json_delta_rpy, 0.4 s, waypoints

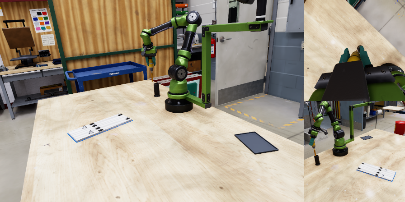R 15 -317 237, -26 -33 -91, -79 61 0, 33. Camera 621 1013 473, -38 -86 -33, -90 43 -8

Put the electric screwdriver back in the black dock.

{"arm": {"position": {"x": -19.7, "y": 14.8, "z": -2.8}, "grip": 0.00}}
